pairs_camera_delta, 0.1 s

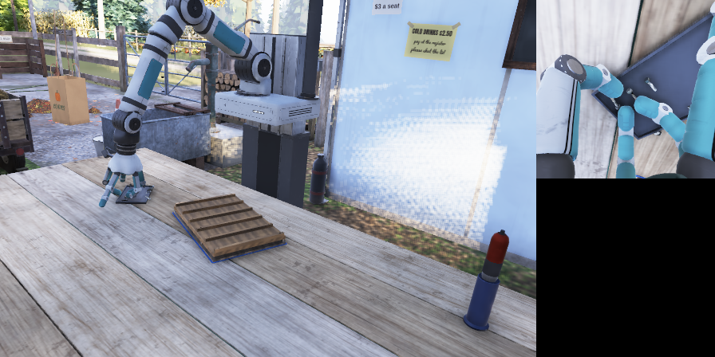R -476 56 1279, -16 93 33, 98 12 13, 20, tips 0 -18 133, 109 -35 132, 10 14 133, -10 15 132, -113 -37 129. Base. Camera 1293, 5 -94 -34

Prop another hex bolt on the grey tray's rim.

position x=-1 y=+5 z=+5 rotation rx=+0.1 ry=-0.1 rz=+0.0 grip=+1 thumb thumb_x=+0 thumb_y=+0 thumb_z=+0 index index_x=+4 index_y=-1 index_z=-4 middle middle_x=+0 middle_y=+0 middle_z=+0 ring ring_x=+0 ring_y=+0 ring_z=+0 little little_x=+0 little_y=+0 little_z=+0 | base forward=+0 left=+0 turn_left=+0.0
